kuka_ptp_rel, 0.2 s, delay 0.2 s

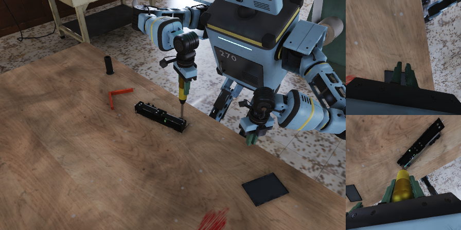R joints 131 21 -89 103 -78 93 105, 452 -42 231, 0 -1 -100, -37 -93 1, 35. L joints 88 59 -58 125 80 -103 119, 417 276 121, -1 1 -100, -85 53 1, 11. Torso joints 381. Base. Camera 1111 494 879, -54 -49 -68, -67 74 1

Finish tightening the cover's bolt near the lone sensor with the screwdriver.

R: PTP_REL {A1 0.01, A2 -0.08, A3 0.00, A4 -0.01, A5 0.01, A6 0.00, A7 0.06}
R: GRIP(25.1)
L: PTP_REL {A1 -0.02, A2 0.05, A3 0.01, A4 0.01, A5 0.01, A6 0.04, A7 -0.04}
